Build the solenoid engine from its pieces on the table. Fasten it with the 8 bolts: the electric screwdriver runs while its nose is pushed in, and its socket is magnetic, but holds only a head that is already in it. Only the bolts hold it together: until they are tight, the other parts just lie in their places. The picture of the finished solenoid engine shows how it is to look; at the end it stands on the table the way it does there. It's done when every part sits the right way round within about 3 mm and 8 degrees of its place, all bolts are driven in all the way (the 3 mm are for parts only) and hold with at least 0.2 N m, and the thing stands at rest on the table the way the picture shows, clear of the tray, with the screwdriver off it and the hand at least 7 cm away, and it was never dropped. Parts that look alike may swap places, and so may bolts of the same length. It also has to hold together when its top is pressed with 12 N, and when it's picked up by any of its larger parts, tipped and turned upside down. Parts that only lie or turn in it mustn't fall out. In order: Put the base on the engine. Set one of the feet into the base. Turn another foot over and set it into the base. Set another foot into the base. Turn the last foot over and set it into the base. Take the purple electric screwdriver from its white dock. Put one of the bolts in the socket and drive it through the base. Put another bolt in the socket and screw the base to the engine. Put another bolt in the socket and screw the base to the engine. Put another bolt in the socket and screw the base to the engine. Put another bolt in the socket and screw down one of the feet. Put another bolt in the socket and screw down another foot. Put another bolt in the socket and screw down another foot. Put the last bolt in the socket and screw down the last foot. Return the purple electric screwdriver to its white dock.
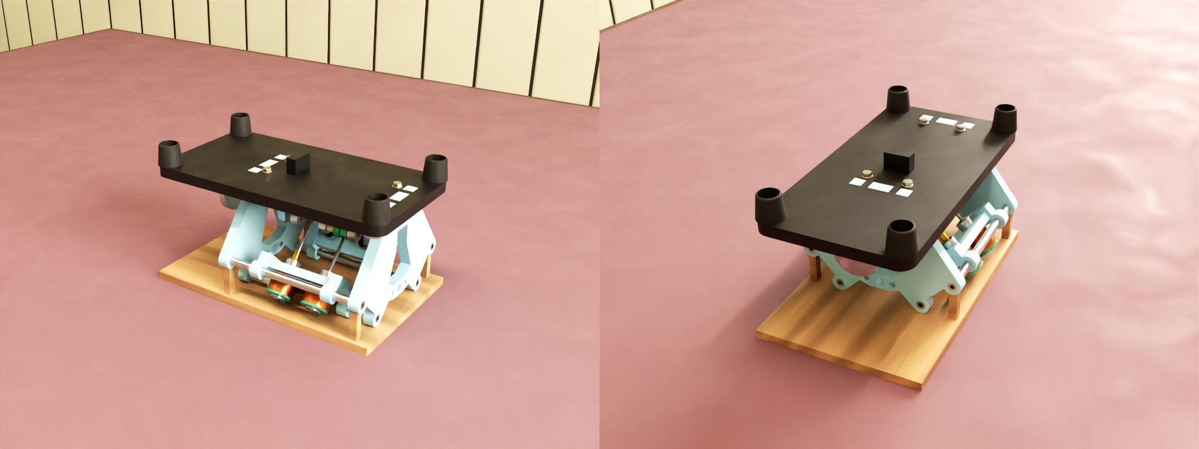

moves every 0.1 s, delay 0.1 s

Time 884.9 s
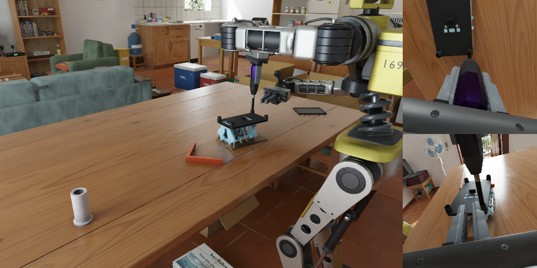C522 R572594570433512426426500567010e672578575 L560572564499600500473499596032e530521498

hold
L500501500
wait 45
R500500499 L500502500
R499501496 L500503500
R496503491501500499500 L500504500
R491506483503500497500 L500505500
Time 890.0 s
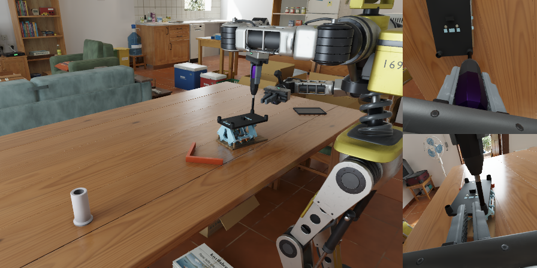C522 R572594569433512426426500567010e672578575 L560573564499600501473499596032e530521498

R488508477504500496500 L500506500
R487510475504500496500
R488511477504500496500
R491510484
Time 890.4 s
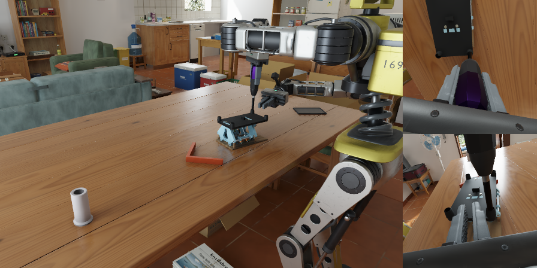C522 R567598560434520427426500567010e671579573 L560573564499600501473499596032e530522498

R495508491501501499500
R498506496
R499503499 L500504500
hold
